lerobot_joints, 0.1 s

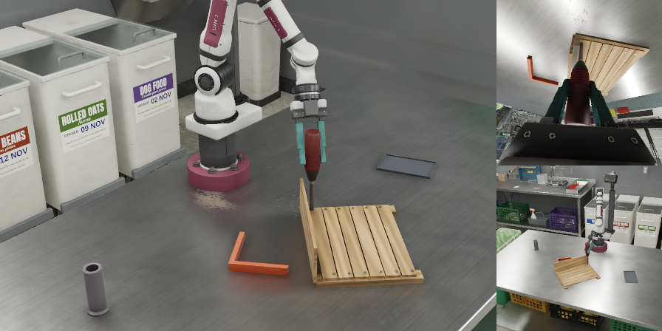R joints -16 6 139 -64 35 96, 328 -8 162, 37 -32 -87, 65 76 0, 37. Camera 1293 -1259 952, -61 65 -45, 74 67 -3
{"j1.pos": -16.5, "j2.pos": 6.2, "j3.pos": 138.6, "j4.pos": -64.1, "j5.pos": 34.7, "j6.pos": 95.7, "grip.pos": 46}

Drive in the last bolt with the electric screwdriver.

{"j1.pos": -16.0, "j2.pos": 6.5, "j3.pos": 138.8, "j4.pos": -64.5, "j5.pos": 33.8, "j6.pos": 96.4, "grip.pos": 0}
